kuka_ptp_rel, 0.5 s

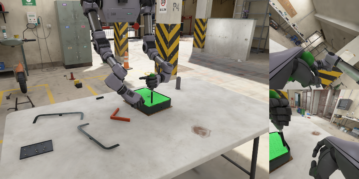R joints 29 -4 47 41 -65 -47, 530 -82 123, -29 31 -91, 74 68 0, 1, tips 16 35 109, 22 58 109, 5 44 74, -11 40 66, -27 37 60. L joints 5 -1 72 101 -64 -19, 445 -6 254, -17 -98 4, -98 17 -7, 3, tips 14 -22 127, 20 -36 117, 5 -44 78, -11 -39 75, -27 -36 73. Torso joints 663. Base. Camera 1496 -511 641, -86 37 -37, 40 92 -1

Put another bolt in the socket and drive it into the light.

L: PTP_REL {A1 0.44, A2 0.04, A3 -1.41, A4 0.50, A5 -0.18, A6 -1.05}
L: GRIP(0.0)
